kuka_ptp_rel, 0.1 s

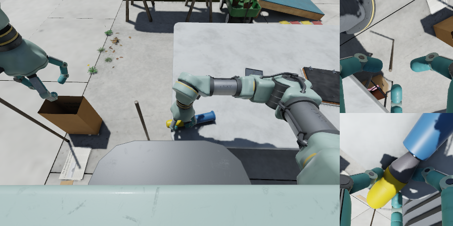R joints 67 23 -89 112 -146 106 39, 395 -43 790, -1 4 -100, -96 -28 0, 42, tips 0 -30 146, 26 17 145, -23 14 144. L joints 106 69 -91 122 -120 122 101, 384 347 1029, 0 0 -100, 0 100 0, 44, tips 0 30 133, 26 -15 132, -26 -15 133. Torso joints 352. Base. Head 0 59. Camera 95 2 1371, 52 0 -86, 0 -100 0

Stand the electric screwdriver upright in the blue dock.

R: PTP_REL {A1 -0.46, A2 1.53, A3 1.71, A4 0.95, A5 1.33, A6 -1.08, A7 -0.45}
R: GRIP(27.3)
L: GRIP(44.2)
